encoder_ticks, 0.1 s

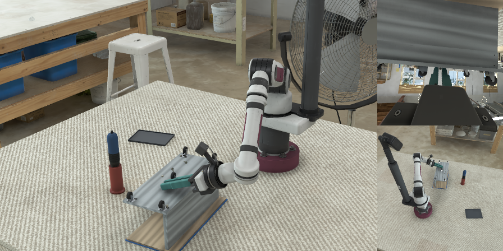R joints -22 61 74 -96 98 -74, 503 -35 137, 17 -91 -39, 98 19 0, 8. Camera 1475 824 887, -71 -57 -41, -61 79 -3
1800,2745,2887,957,3160,1203,8

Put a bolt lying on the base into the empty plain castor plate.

1800,2746,2887,957,3160,1204,5
